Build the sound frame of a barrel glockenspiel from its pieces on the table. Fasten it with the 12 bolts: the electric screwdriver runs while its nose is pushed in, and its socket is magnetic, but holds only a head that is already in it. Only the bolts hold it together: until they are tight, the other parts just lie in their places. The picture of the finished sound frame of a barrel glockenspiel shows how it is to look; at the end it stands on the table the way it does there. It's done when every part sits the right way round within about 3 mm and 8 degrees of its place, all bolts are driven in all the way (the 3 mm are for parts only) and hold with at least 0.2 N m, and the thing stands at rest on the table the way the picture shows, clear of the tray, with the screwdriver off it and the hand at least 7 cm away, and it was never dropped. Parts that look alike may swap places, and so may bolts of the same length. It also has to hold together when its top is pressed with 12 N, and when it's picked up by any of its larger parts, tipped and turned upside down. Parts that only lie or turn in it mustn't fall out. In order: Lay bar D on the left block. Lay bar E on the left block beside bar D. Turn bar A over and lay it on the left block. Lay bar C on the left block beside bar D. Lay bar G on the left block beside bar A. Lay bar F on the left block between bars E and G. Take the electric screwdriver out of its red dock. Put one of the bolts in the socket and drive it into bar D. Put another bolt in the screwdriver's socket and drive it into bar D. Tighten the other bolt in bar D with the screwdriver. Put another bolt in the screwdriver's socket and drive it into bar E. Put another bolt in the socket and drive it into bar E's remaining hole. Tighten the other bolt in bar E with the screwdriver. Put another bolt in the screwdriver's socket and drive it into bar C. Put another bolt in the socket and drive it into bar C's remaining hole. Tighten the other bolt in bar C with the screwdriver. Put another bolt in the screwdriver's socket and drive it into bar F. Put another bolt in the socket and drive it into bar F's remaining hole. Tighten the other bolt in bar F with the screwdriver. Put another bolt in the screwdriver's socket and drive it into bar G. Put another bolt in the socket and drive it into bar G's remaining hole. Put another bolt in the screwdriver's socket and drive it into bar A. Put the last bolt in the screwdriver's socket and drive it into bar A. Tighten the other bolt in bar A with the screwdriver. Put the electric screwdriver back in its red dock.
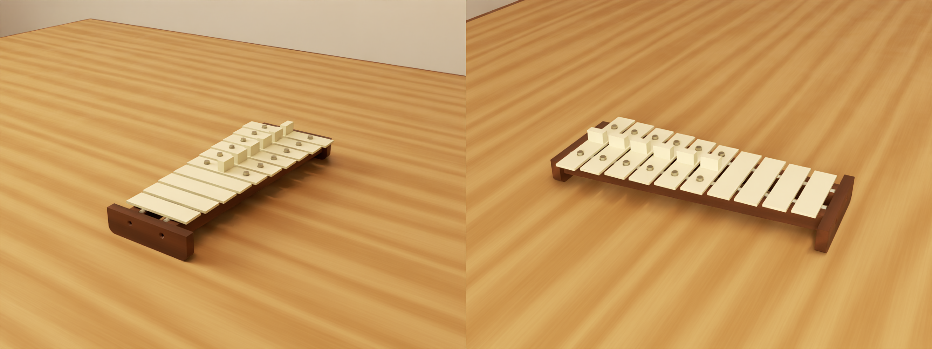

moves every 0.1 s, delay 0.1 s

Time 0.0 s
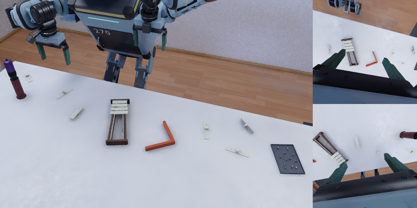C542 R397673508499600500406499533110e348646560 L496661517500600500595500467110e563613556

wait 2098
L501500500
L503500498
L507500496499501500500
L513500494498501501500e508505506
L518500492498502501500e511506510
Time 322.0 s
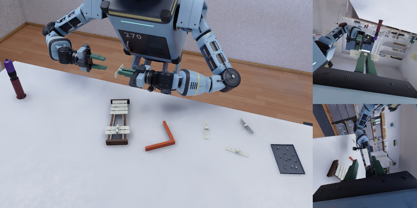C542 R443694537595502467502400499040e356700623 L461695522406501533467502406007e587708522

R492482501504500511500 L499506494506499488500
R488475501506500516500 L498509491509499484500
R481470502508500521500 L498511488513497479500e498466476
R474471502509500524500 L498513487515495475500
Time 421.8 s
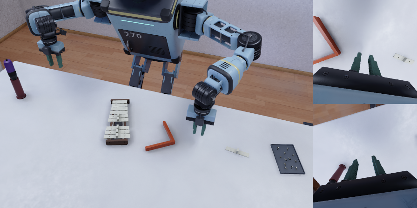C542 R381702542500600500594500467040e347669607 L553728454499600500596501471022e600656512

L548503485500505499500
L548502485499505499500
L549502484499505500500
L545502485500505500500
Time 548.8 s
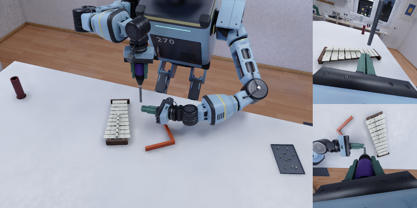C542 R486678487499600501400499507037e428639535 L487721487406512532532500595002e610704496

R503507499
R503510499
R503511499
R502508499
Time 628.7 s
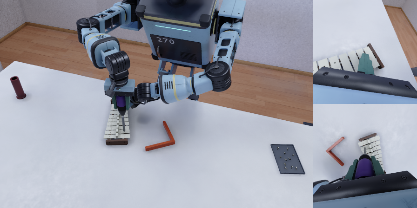C542 R468700464499600500400499507037e431650531 L457733509437566542555500583000e565675484

R499499499
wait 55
R499499499
hold
hold
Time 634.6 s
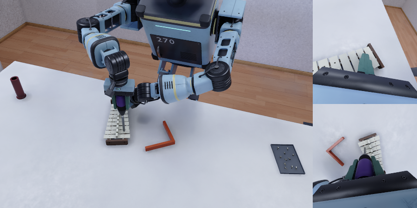C542 R468700464499600500400499507037e431650531 L457733509437566542555500583000e565675484

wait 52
R500500499
R500502499
R500503499
hold
R499501500
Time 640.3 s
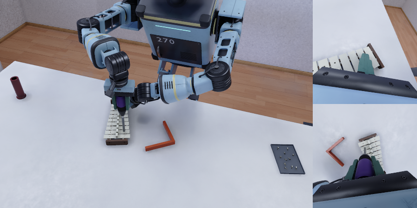C542 R468700464499600500400499507037e431650531 L457733509437566542555500583000e565675484

hold
hold
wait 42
R500502500
R500504500
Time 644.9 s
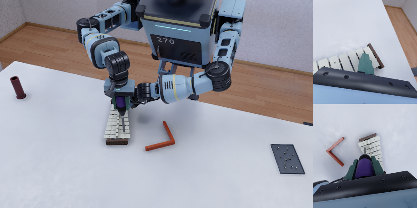C542 R468700464499600500400499507037e430650531 L457733509437566542555500583000e565675484

R499505500
R499506500501500500500
R499506500
hold
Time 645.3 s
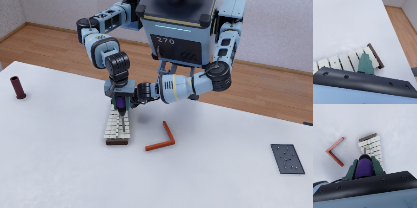C542 R468701464499600500400499507037e430650531 L457733509437566542555500583000e565675484

hold
hold
hold
hold
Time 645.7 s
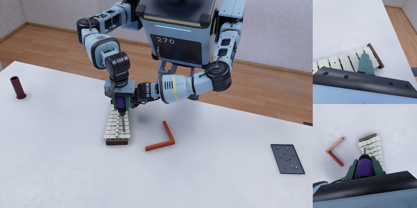C542 R468701464499600500400499507037e430650531 L457733509437566542555500583000e565675484

hold
hold
hold
hold
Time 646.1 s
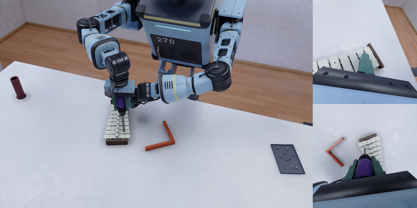C542 R468701464499600500400499507037e430650531 L457733509437566542555500583000e565675484

hold
hold
hold
hold
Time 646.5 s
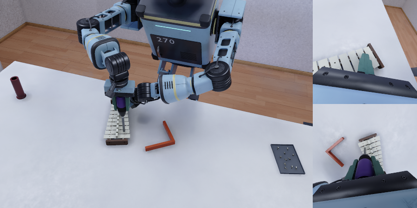C542 R468701464499600500400499507037e430650531 L457733509437566542555500583000e565675484

hold
hold
hold
hold
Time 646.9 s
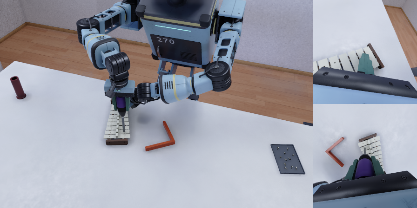C542 R468701464499600500400499507037e430650531 L457733509437566542555500583000e565675484

hold
hold
hold
hold
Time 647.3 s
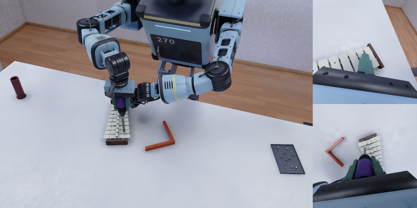C542 R468701464499600500400499507037e430650531 L457733509437566542555500583000e565675484

hold
hold
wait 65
R499502500
R499499500
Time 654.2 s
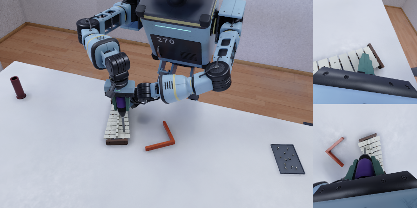C542 R468701464499600500400499507037e430650531 L457733509437566542555500583000e565675484

R499494500
R499490501
R499486501
R500488500
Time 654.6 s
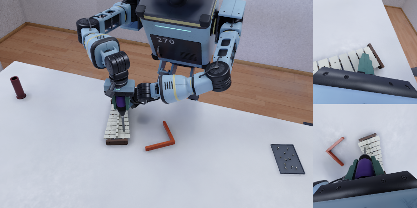C542 R468699464499600501400499507037e431649531 L457733509437566542555500583000e565675484

R501493499 L501506500
L501501501
L503493499499501499514
L505482497497502500508
